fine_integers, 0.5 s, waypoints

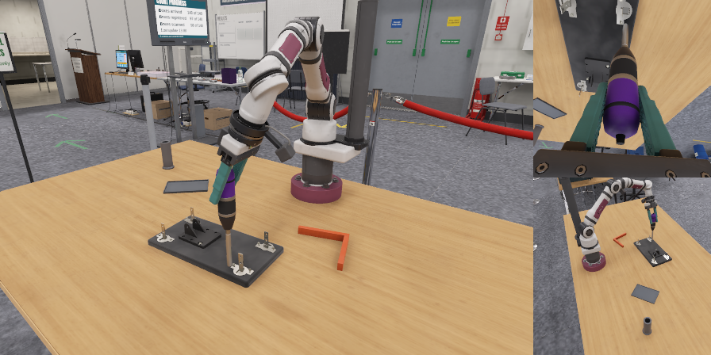R 489 61 954, 6 -41 -91, 99 15 0, 36. Camera 907 504 1232, -73 -57 -38, -62 79 0
48900,6121,95366,18186,21153,-3930,3580

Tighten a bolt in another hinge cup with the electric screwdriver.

48945,6209,94850,18226,21204,-3895,2607
